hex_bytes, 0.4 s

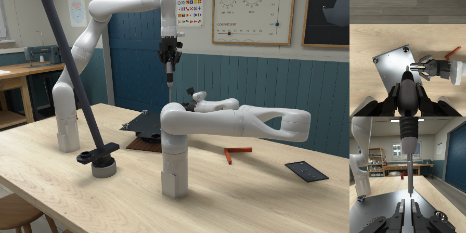R -5 408 1401, -79 10 61, 62 4 79, 12. L -30 215 1429, 0 100 0, 79 0 -61, 31. Camera 599, -1 31 95, 100 2 0

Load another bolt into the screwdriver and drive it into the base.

74485D482785671D01DC087389C964800800800C00
